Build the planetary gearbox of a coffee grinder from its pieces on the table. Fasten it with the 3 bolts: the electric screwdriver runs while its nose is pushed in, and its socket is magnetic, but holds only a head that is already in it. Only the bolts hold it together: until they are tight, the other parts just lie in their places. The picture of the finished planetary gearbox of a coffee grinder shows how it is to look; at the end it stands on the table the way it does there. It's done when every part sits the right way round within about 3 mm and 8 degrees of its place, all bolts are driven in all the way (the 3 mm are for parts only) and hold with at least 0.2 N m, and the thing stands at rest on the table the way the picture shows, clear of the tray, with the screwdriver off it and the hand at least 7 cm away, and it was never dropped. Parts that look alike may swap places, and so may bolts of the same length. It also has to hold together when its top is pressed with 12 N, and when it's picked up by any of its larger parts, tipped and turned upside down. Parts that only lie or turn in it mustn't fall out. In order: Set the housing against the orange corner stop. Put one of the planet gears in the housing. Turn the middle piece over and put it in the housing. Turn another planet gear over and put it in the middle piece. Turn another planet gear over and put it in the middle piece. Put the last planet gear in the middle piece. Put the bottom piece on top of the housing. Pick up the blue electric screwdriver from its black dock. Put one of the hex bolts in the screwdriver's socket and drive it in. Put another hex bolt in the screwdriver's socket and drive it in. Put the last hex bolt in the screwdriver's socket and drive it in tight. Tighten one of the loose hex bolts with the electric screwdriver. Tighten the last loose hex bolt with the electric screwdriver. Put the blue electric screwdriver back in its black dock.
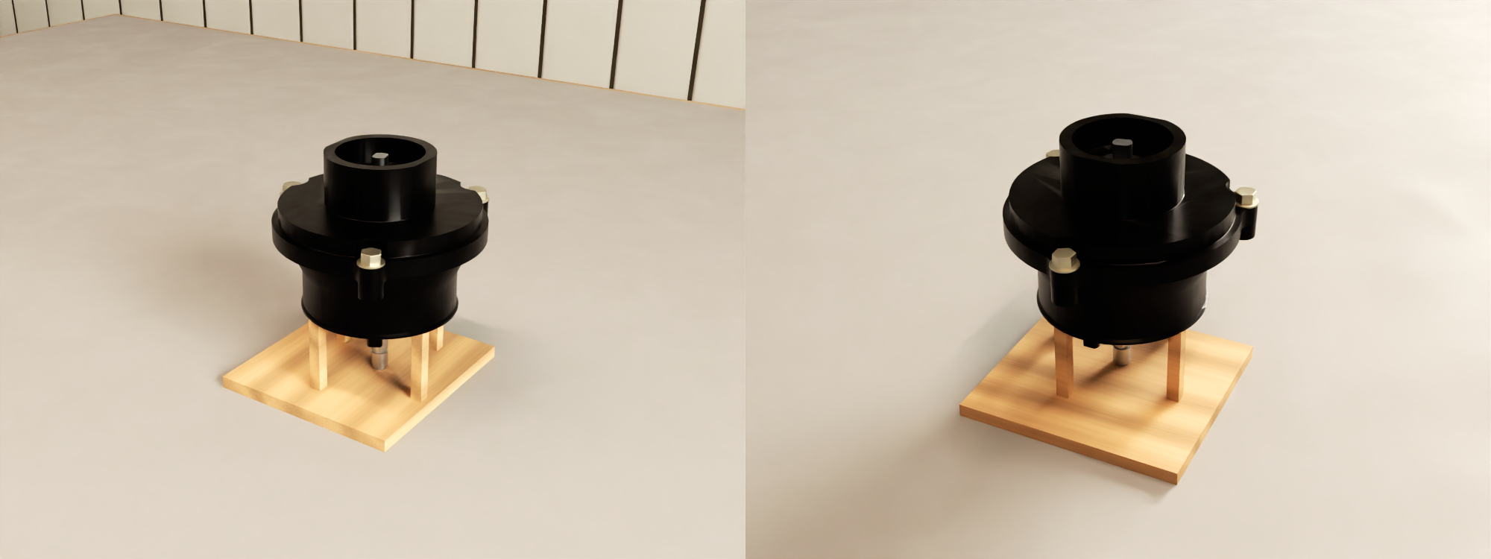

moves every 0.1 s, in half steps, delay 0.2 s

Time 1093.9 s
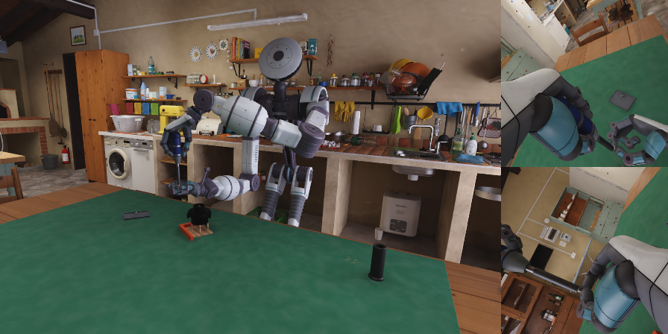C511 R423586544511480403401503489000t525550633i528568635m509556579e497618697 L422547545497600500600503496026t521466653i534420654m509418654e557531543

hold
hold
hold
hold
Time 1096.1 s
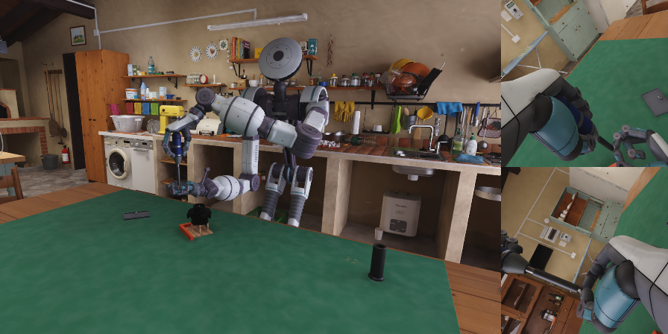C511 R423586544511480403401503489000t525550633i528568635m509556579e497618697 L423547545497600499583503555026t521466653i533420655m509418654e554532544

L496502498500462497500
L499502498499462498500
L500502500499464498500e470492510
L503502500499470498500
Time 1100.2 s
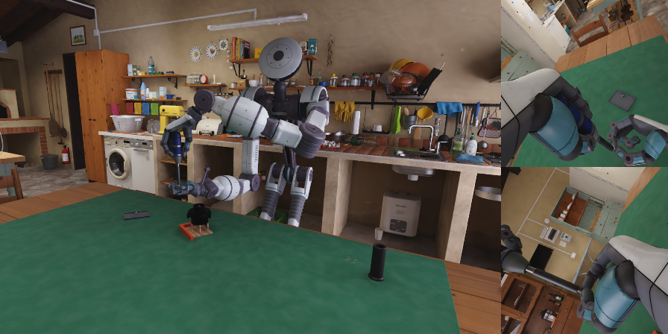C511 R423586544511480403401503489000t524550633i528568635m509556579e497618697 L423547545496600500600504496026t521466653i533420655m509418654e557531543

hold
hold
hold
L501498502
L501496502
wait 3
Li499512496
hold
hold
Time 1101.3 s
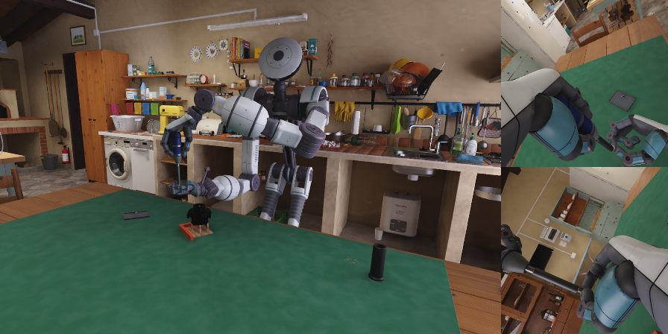C511 R423586544511480403401503489000t524550633i528568635m509556579e497618697 L423547545496600500600504495026t521466653i533420655m509418654e557531543

hold
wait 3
Rt501504498 L500496500
L500494500
L500488500
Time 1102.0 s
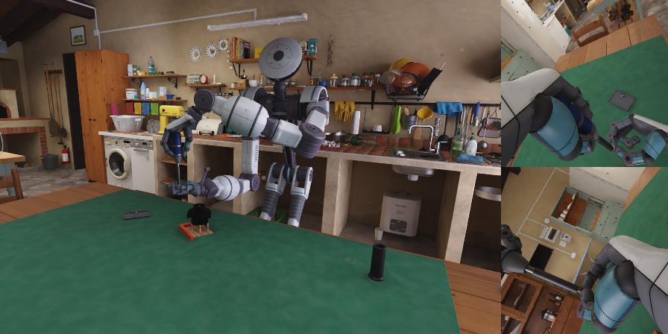C511 R423586544511480403401503489000t524550633i528568635m509556579e497618697 L423547545496600499600504495026t521466653i534420654m509418654e557531543

L500478500
L500468500
L501464502e494474495
L501464502
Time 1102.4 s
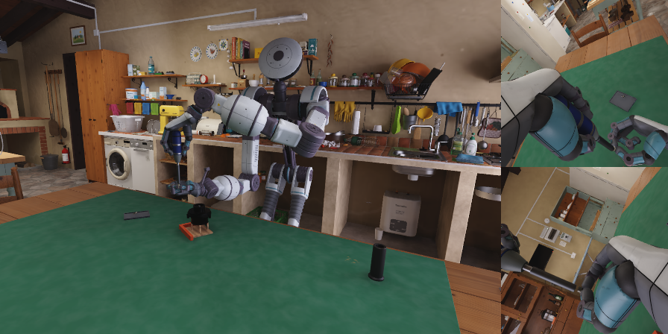C511 R423586544511480403401503489000t524550633i528568635m509556579e497618697 L423545545496600500600504495026t521466653i534420654m509418654e557530543

L501470502
L500480500
hold
R500500500
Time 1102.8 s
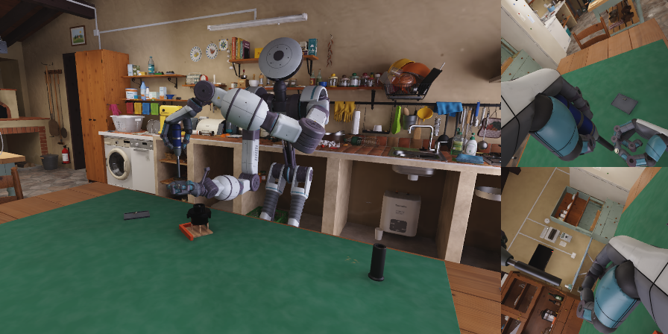C511 R423586544511480403401503489000t524550633i528568635m509556579e497618697 L423539545496600499600504496026t521466653i534420654m509418654e556526542

hold
Lt503472491
hold
hold
hold
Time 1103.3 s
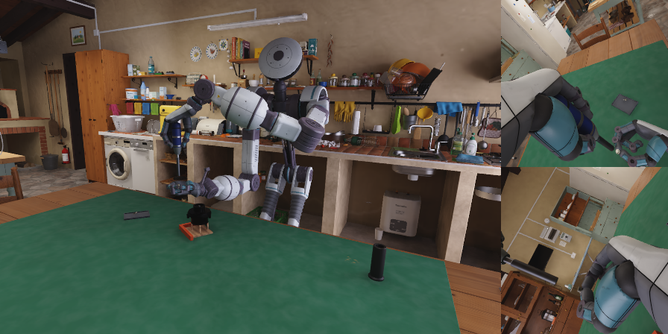C511 R423586544511480403401503489000t524550633i528568635m509556579e497618697 L423538545496600499600504495026t521466653i534420654m509418654e556525542

hold
Li497512496
hold
hold
hold
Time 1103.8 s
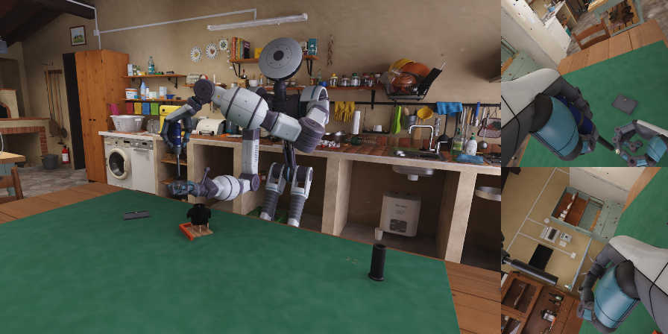C511 R423586544511480403401503489000t524550633i528568635m509556579e497618697 L423538545496600499600504495026t521466653i534420654m509418654e556525542

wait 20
L501500502
L501504502
L501508502
L501510502
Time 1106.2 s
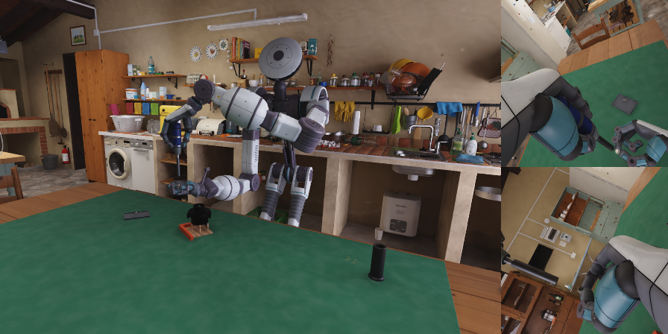C511 R423586544511480403401503489000t524550633i528568635m509556579e497618697 L423538545496600499600504495026t521466653i533420654m509419654e556526542

L501510502t502472491
L501508502
L501508502
L501510502
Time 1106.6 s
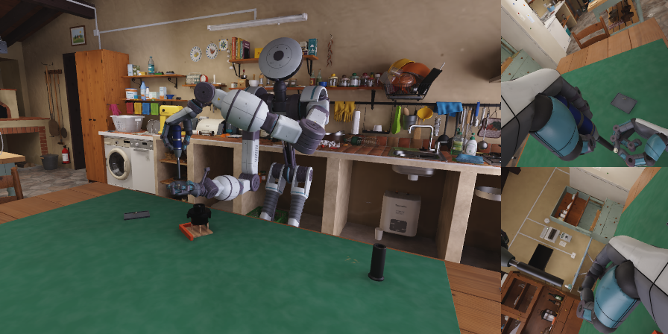C511 R423586544511480403401503489000t524550633i528568635m509556579e497618697 L423540545496600499600504495026t521466653i533420654m509418654e556527542

L501510502
L501508502
L501508502
L501510502
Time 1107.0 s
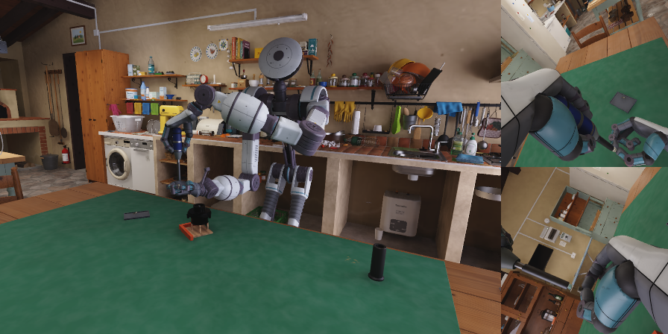C511 R423586544511480403401503489000t524550633i528568635m509556579e497618697 L423543546496600499600504495026t521466653i533420654m509418654e557529542

L500508500
L497504500
L497502500
L500502500
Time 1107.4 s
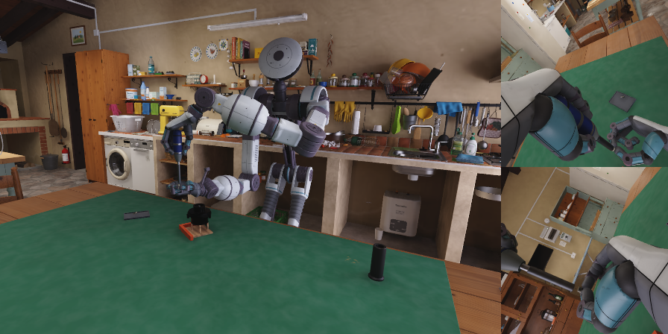C511 R423586544511480403401503489000t524550633i528568635m509556579e497618697 L423545546496600500600504495026t521466653i533420654m509418654e557530542

L500502500
hold
L499500498
L499500498
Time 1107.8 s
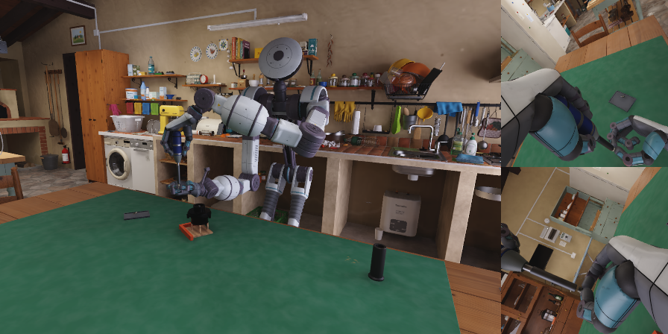C511 R423586544511480403401503489000t524550633i528568635m509556579e497618697 L423546546496600499600504495026t521466653i533420654m509418654e557531543

L498502501
hold
L500500500
L502500499
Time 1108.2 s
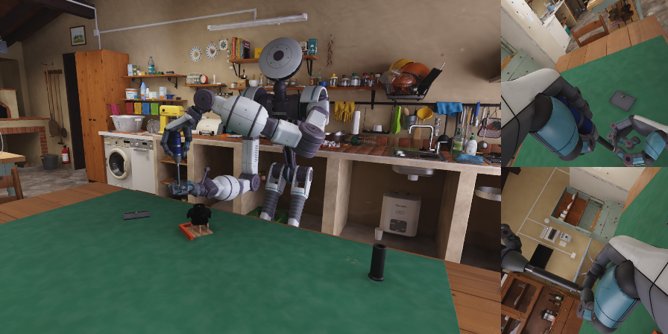C511 R423586544511480403401503489000t524550633i528568635m509556579e497618697 L422547545496600500600504495026t521466653i533420654m509418654e557531543

L502502499
R500498500 L500498500
hold
hold
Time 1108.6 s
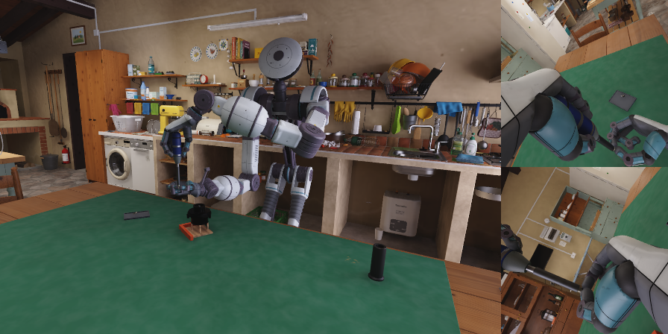C511 R423586544511480403401503489000t524550633i528568635m509556579e497618697 L422547545496600499600504495026t521466653i533420654m509418654e557531543

L501498502
hold
hold
hold
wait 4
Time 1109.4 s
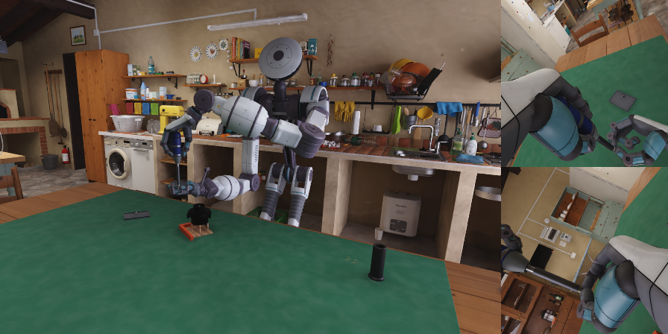C511 R423586544511480403401503489000t524550633i528568635m509556579e497618697 L422547545496600499600504495026t521466653i533420654m509418654e557531543

L500498500500498500500
L500498500500486500500
L501500502500472500500
L501500502500464500500
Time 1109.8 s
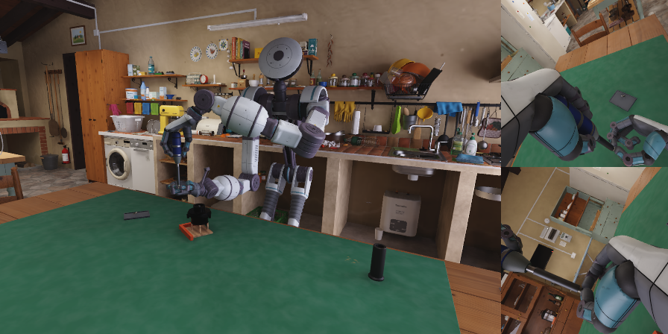C511 R423586544511480403401503489000t524550633i528568635m509556579e497618697 L422547545496600500600504497026t521466653i533420654m509418654e557531543

L500500503500462500500
L497500500500462500500
L496500501499462498500
L497500500499464498500
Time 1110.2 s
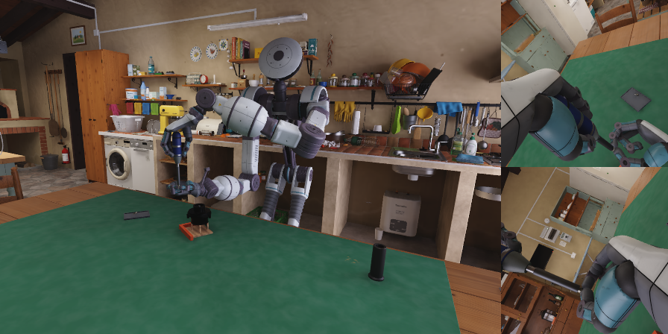C511 R423586544511480403401503489000t524550633i528568635m509556579e497618697 L422547545497600499597504523026t521466653i533420654m509418654e558532543

Rt501504499 L501500502498464501500
L503500500498462501500e488496501
L501500502499462498500
L500500503499462498500
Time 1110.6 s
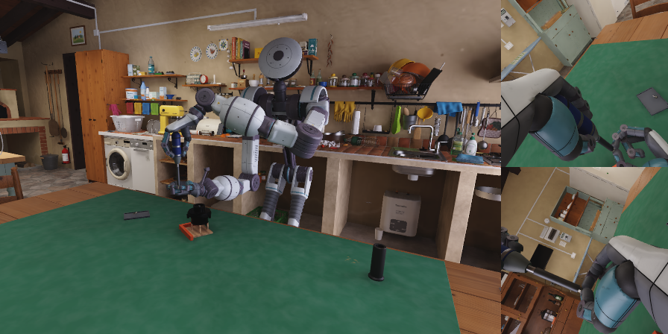C511 R423586544511480403401503489000t524550633i528568635m509556579e497618697 L422548545497600498587504549026t521466653i533420654m509418654e555532544

Rt501503499 L495500504499464498500
Rt501502500i501497498m500500502 L496502501499464498500
Rm500499503 L500500497500462500500
Rt501502499m500499504 L502500499500462500500
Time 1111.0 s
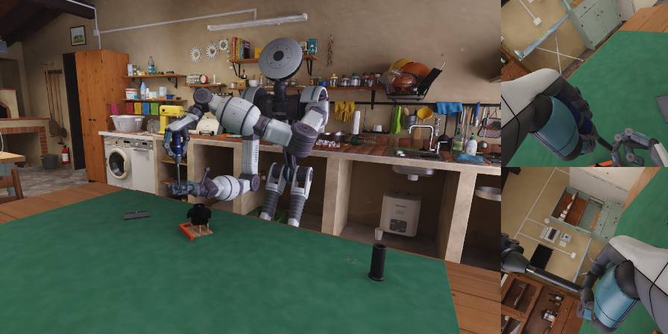C511 R423586544511480403401503489000t525550633i528568635m509556579e497618697 L422548545498600498573503569026t521466653i533420654m509418654e550531545

Ri500496497 L503502500499464498500e473492511
Ri500495497 L501502502499478498500
Rt501503499m500501500 L498500501499492498500
Ri501495497m500501499
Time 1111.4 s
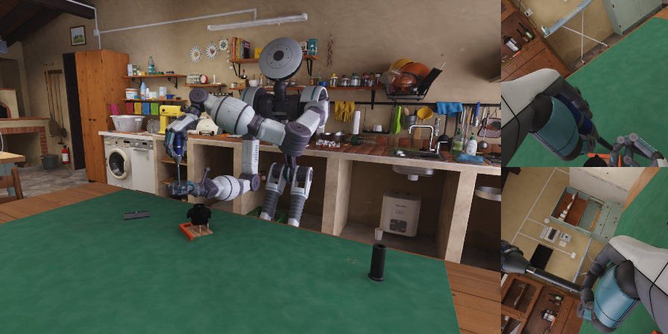C511 R423586544511480403401503489000t524550633i527568635m509555583e497618697 L422547545499600497549503587026t521466653i533420654m509418654e544531547

hold
Rm500500499
hold
L501500502
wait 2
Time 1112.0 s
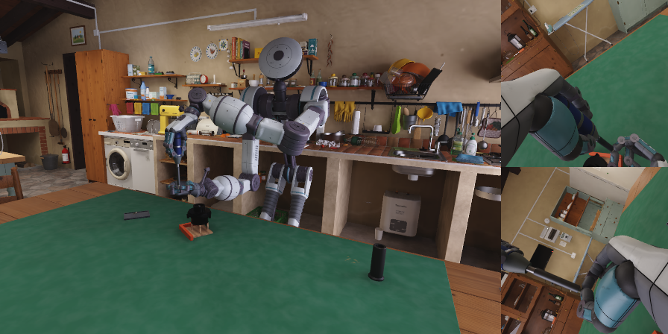C511 R423586544511480403401503489000t524550633i527568635m509555581e498618697 L422548545499600497548503588026t521466653i533420654m509418654e543530548

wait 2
Li498511497
L502500499500514500500
L503500500500528500500
L503498500500536500500t502473491
L501498502501538502500
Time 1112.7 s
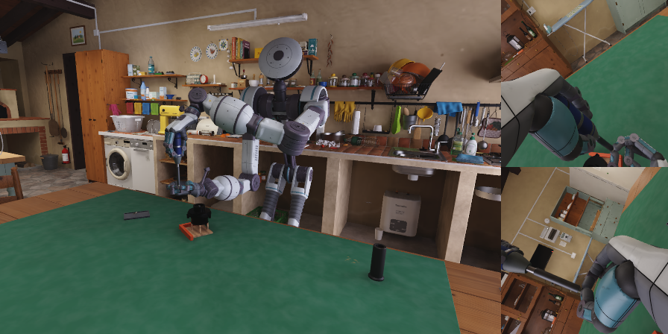C511 R423586544511480403401503489000t524550633i527568635m509555581e498618697 L422548545499600497552503586026t521466653i533420654m509418654e544530547

L500498503500538503500
Rt501502500i501496498 L497496500500538503500e527498489
Rm500500501 L497494500500538500500
Rt500502499m500500502 L503494498500538500500
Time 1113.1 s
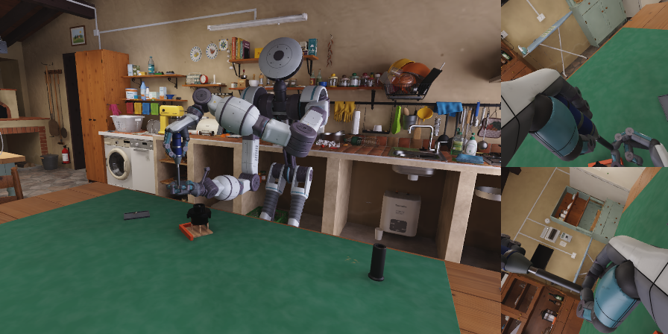C511 R423586544511480403401503489000t525550633i527568635m509555581e497618697 L422548545498600497572503569026t521466653i533420654m509418654e550531545

Rt500503499i501495497m500500501 L504496499501538502500
Rt500504498 L504496502501538502500
Ri501494496m500500498 L501496504501538502500
Rm500500497 L498496504501538502500
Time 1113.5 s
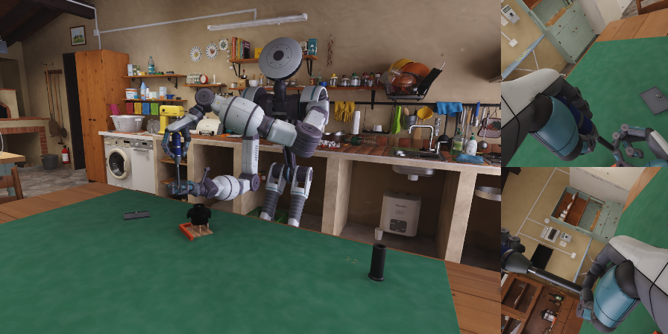C511 R423586544511480403401503489000t525550633i528568636m509555583e497618697 L422548545498600497589503546026t521466653i533420654m509418654e555531544

L496496501500538500500
L496496495502538499500
Rm500501499 L502496496503536500500e502492496
L504496502501534502500i498512496
